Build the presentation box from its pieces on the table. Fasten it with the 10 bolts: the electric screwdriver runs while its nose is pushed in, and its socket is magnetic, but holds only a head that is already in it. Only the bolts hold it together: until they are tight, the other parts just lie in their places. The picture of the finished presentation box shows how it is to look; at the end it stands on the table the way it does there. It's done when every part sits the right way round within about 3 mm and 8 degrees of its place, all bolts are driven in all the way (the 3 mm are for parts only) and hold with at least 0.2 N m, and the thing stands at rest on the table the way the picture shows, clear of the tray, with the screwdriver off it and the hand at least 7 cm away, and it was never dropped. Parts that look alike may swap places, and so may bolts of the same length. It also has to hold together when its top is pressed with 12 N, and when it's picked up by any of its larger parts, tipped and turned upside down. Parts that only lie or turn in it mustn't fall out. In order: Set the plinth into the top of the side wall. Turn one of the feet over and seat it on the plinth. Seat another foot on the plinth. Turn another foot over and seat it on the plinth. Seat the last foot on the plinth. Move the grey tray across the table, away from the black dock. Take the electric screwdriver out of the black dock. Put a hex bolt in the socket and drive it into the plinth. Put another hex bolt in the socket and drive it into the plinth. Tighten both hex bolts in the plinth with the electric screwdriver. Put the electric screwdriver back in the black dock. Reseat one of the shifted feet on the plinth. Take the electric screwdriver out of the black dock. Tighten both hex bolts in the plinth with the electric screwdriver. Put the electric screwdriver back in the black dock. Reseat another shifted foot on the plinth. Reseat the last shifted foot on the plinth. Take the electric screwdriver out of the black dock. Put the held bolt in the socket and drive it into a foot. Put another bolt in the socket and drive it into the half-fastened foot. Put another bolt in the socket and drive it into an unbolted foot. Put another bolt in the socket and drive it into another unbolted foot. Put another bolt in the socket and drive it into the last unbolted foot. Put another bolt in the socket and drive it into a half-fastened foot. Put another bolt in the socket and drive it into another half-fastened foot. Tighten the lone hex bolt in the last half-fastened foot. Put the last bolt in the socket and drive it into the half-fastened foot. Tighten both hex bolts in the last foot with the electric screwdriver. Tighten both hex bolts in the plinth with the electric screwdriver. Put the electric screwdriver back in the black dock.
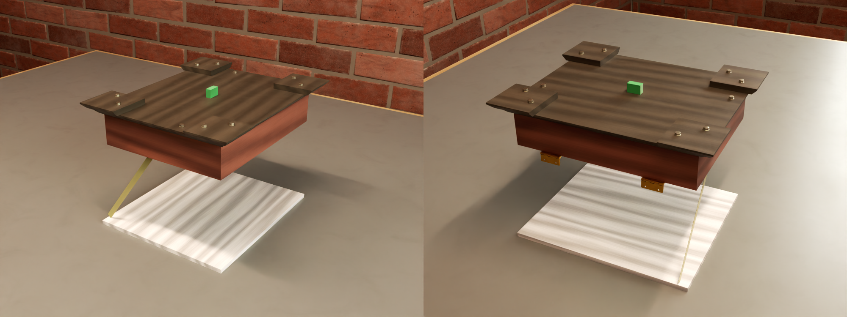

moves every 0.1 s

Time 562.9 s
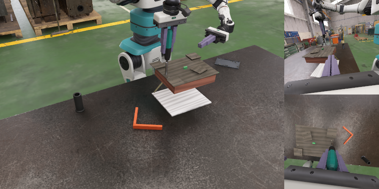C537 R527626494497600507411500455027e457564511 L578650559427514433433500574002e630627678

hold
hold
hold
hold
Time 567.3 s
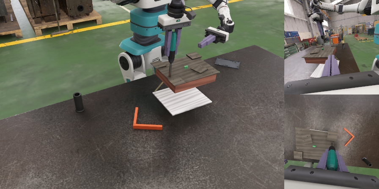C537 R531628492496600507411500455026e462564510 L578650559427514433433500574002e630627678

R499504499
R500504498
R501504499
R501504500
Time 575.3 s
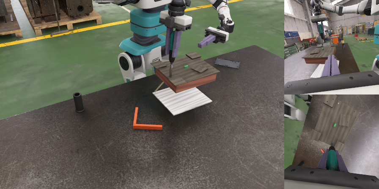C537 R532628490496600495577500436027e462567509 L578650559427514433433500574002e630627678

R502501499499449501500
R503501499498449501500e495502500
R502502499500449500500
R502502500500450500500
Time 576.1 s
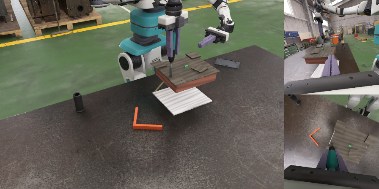C537 R534628490506600495571500570027e457571509 L578650559427514433433500574002e630627678

R500499499499491500500
hold
hold
hold
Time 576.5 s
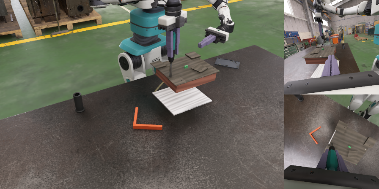C537 R534628490506600496569499573027e456572509 L578650559427514433433500574002e630627678

hold
hold
R500499499
hold
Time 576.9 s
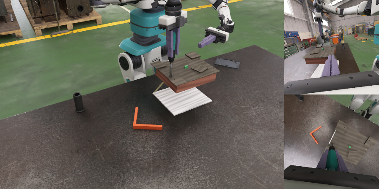C537 R534628490506600494569500572027e457571509 L578650559427514433433500574002e630627678

hold
R500499500500500501500
hold
hold
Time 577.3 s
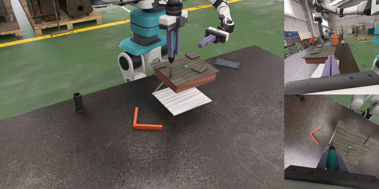C537 R534628490505600494569501573027e457571509 L578650559427514433433500574002e630627678

hold
hold
hold
hold
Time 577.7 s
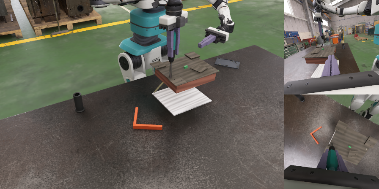C537 R534628490505600493569501572027e457571509 L578650559427514433433500574002e630627678

R500499501501500499500
hold
hold
hold
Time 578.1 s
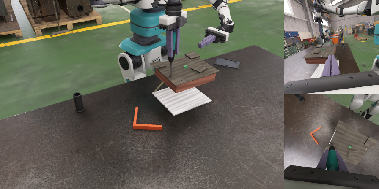C537 R534628490505600494569501572027e457571509 L578650559427514433433500574002e630627678

hold
R500499500501500500500
R500499500
hold
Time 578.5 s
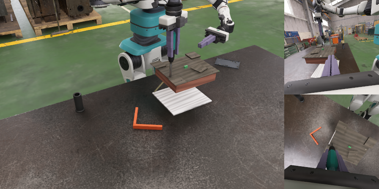C537 R534628490505600496569500572027e457571509 L578650559427514433433500574002e630627678

hold
hold
R500499500498500500500
hold
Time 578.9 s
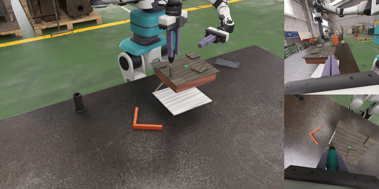C537 R534628490506600495569500572027e457571509 L578650559427514433433500574002e630627678

hold
hold
hold
hold
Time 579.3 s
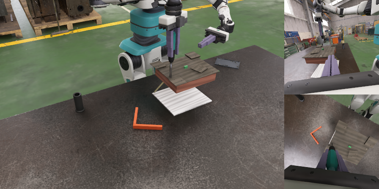C537 R534628490505600494569500572027e457571509 L578650559427514433433500574002e630627678

R500499501501500501500
R501499500500500499500
hold
hold
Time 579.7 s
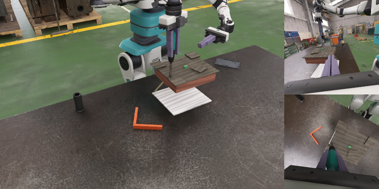C537 R534628490505600496569500572026e457571509 L578650559427514433433500574002e630627678

hold
hold
hold
hold
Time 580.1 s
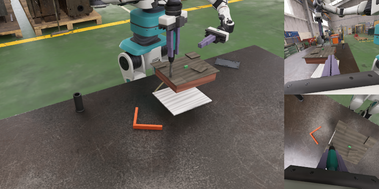C537 R534628490506600494569500572027e457571509 L578650559427514433433500574002e630627678

hold
hold
R499499500499500500500
hold
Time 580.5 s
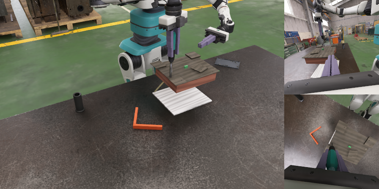C537 R534628490505600495569500572027e457571509 L578650559427514433433500574002e630627678

hold
hold
hold
hold
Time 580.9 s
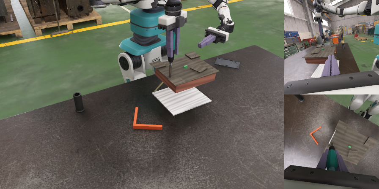C537 R534628490506600495569499572027e457571509 L578650559427514433433500574002e630627678

hold
hold
hold
hold
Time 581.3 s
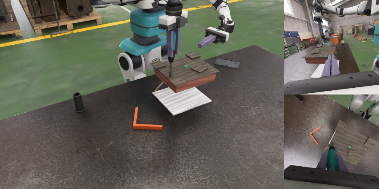C537 R534628490505600495569500572027e457571509 L578650559427514433433500574002e630627678

hold
hold
hold
hold
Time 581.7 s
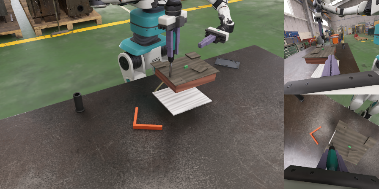C537 R534628490506600495569500572027e457571509 L578650559427514433433500574002e630627678

hold
hold
hold
hold
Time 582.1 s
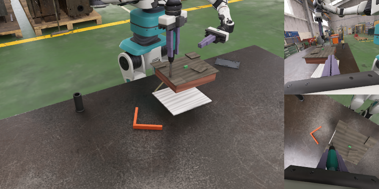C537 R534628490506600494569500572027e457571509 L578650559427514433433500574002e630627678

R500500500
hold
hold
R500499500
